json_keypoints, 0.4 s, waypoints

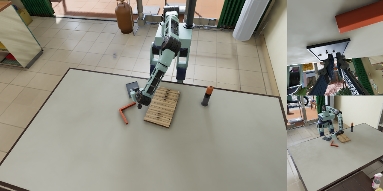R 458 -211 34, -64 -51 -58, 63 -78 0, 10. Base. Camera 1201 130 1025, -57 -20 -80, -23 97 -8
{"arm": {"points": [534.7, -149.0, 103.0, 448.8, -198.8, 33.9, 467.6, -222.2, 34.0]}, "base": [0.0, 0.0, 0.000]}

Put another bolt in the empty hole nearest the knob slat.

{"arm": {"points": [535.7, -149.0, 88.8, 448.0, -200.0, 22.9, 466.8, -223.4, 22.8]}}
